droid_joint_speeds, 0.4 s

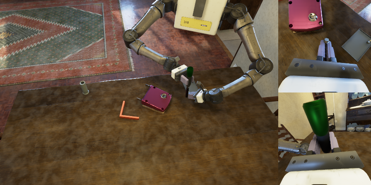R joints 69 26 -90 102 -44 -27 -64, 577 71 324, 61 78 10, 79 -61 -4, 29. L joints 54 40 -80 85 -55 51 -96, 494 103 102, -16 -83 -53, -95 28 -16, 5. Torso joints 615. Base. Camera 1345 86 1095, -59 -24 -77, -37 93 -1

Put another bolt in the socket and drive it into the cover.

[0.06, -0.15, -0.21, -0.03, 0.26, -0.19, -0.23, 0.81, -0.28, -0.24, 0.46, -0.62, 0.66, 0.18, -0.24, 1.00, 0.000, 0.000, 0.000, 0.000]
